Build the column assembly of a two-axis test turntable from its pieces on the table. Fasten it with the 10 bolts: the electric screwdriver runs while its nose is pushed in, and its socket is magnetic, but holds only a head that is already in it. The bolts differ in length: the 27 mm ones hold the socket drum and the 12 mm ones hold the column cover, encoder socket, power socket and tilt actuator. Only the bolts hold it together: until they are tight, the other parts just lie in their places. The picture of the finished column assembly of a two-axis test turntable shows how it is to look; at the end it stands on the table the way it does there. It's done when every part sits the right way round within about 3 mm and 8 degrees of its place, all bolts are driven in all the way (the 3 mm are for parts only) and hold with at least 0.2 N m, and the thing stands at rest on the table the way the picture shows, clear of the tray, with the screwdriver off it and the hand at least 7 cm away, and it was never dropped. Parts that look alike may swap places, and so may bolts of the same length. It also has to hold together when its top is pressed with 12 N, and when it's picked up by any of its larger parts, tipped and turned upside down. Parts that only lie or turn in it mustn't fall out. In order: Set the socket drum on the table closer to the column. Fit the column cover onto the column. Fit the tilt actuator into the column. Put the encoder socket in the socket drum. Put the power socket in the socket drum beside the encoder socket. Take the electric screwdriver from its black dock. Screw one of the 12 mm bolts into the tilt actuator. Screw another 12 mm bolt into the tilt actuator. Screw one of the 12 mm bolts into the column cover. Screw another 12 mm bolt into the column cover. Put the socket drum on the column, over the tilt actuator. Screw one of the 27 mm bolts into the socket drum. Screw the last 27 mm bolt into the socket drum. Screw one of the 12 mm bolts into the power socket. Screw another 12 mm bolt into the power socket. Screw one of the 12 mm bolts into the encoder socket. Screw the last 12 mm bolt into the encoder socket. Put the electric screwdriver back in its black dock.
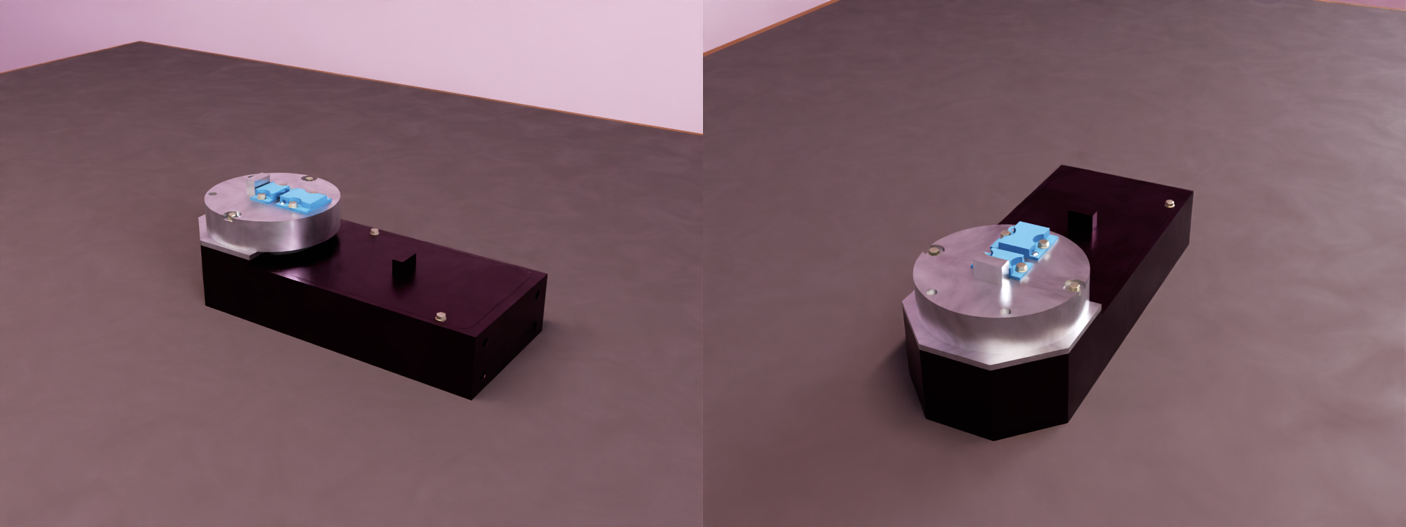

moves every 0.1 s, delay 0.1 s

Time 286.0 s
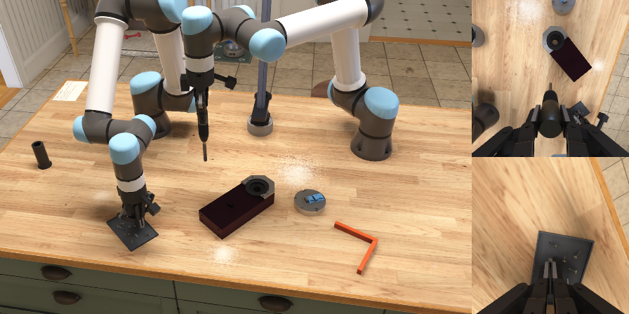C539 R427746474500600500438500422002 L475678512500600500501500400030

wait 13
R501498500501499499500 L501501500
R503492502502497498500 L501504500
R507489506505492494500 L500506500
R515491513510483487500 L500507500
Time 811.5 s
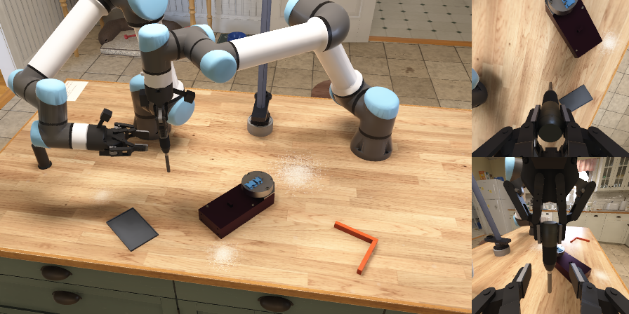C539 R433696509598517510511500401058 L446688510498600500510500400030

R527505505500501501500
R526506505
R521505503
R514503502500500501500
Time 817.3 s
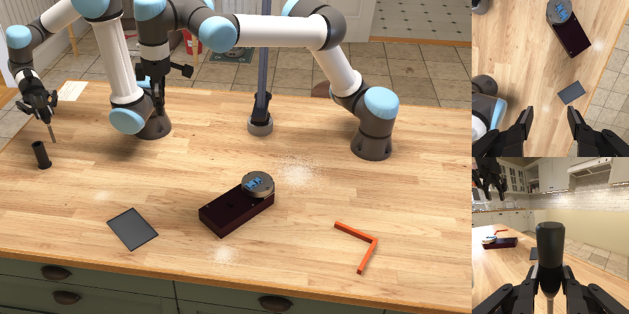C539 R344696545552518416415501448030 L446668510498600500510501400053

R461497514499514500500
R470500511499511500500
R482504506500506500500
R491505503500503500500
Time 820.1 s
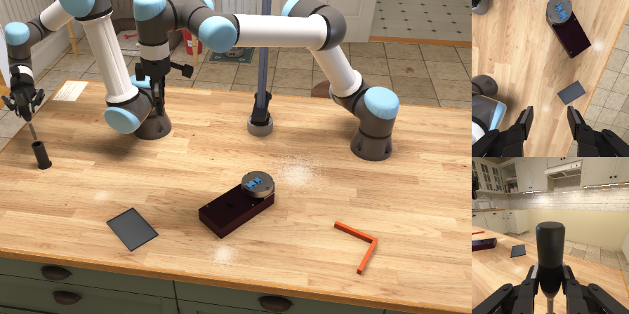C539 R328698551535517408407501464030 L446668510498600500510501400053

R500525500
R499527500501501501500
R499526500
R500527500
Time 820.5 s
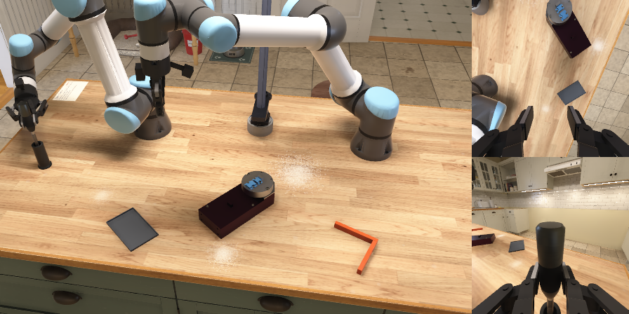C539 R328709550535517408406500465030 L446668510498600500510501400053

R501528499
R501523499
R501515499
R500511500
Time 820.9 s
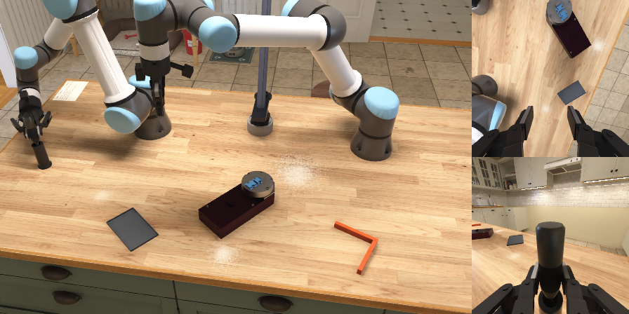C539 R328720550535518408406500465030 L446668510498600500510501400053

R500508500
R500507500
R500506500
R500504500
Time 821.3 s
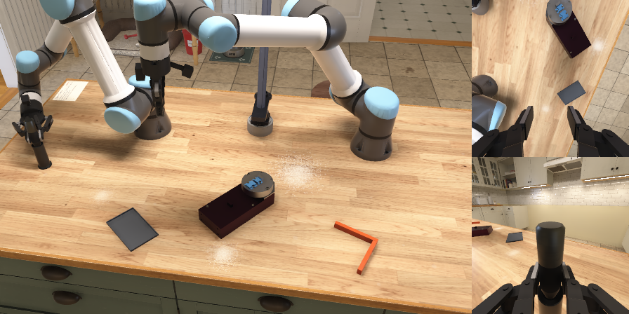C539 R328724550534518408406500465030 L446668510498600500510501400052

hold
hold
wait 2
R501500499500499500525
hold
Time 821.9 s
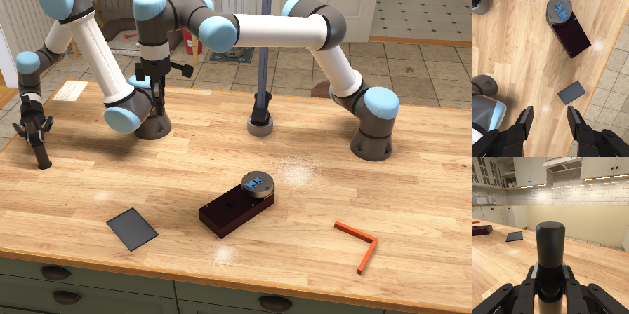C539 R328725550534519408406500465030 L446668510498600500510501400053

hold
hold
R500500501
R498500505
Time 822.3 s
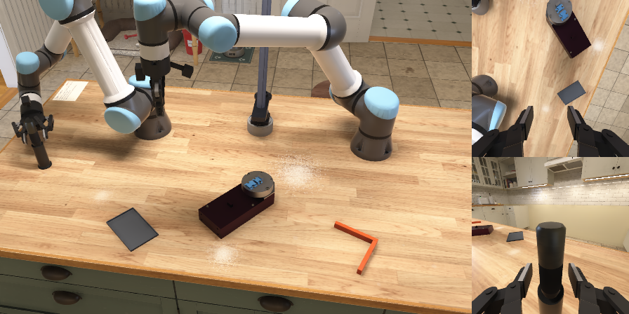C539 R328725550535518408407500464055 L446668510498600500510501400053

R496498511
R494497518
R491496525
R490495528
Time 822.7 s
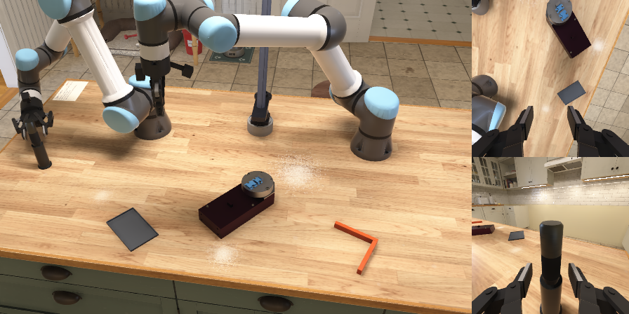C539 R326724556535519408407500465055 L446668510498600500510501400053

R490494528
R492495523
R495497515
R497498507
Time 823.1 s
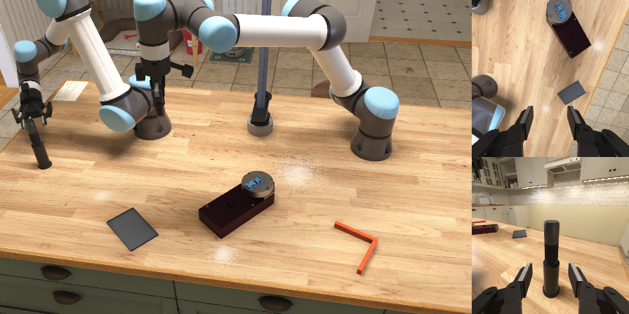C539 R322722567535519408406500465055 L446668510498600500510501400053

R499499502 L500500500
hold
hold
hold
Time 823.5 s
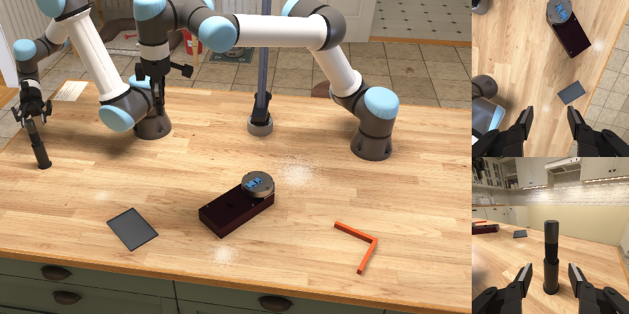C539 R321721569535518408407500464055 L446668510498600500510501400053

hold
hold
hold
hold
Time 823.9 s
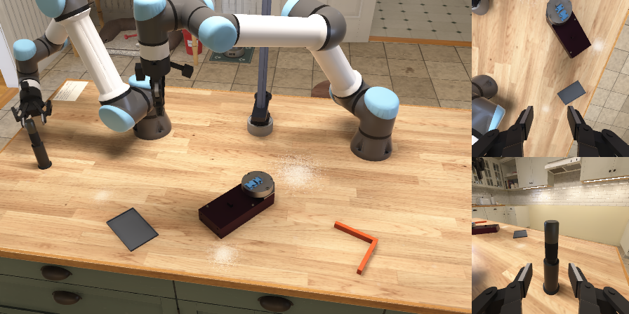C539 R321721569535518408407500464055 L446668510498600500510501400053

hold
hold
hold
hold
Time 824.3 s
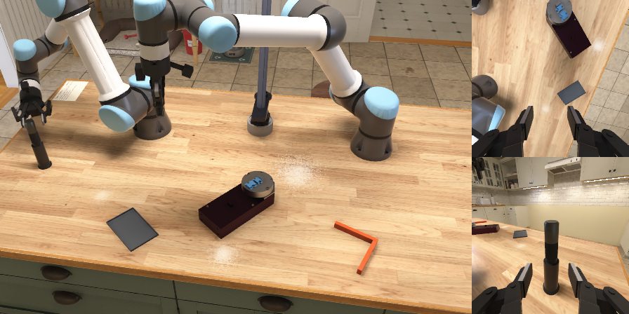C539 R321721569535518408407500464055 L446668510498600500510501400053

done
